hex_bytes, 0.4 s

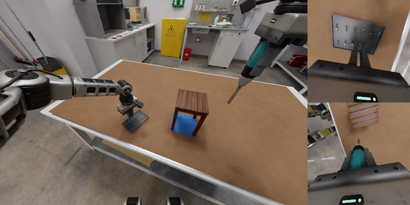R 287 135 281, 0 100 0, 28 0 96, 34. L -140 493 391, 0 100 0, -65 -1 -76, 9. Base. Head 0 44. Camera 533, 0 70 72, 100 0 0

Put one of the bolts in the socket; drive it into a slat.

800800800800800800FD57E580B86B80380681DE98800800800800800
